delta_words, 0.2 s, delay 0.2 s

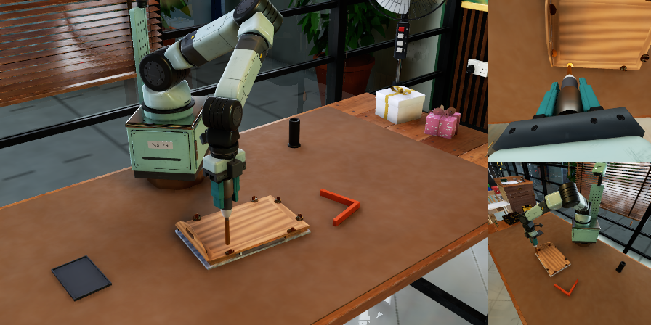R -59 693 1185, 0 100 0, 73 0 69, 37. Camera 875, -1 45 89, 100 2 0

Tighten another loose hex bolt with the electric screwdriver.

R right 61 up 3 away 36 cw 1 close 10
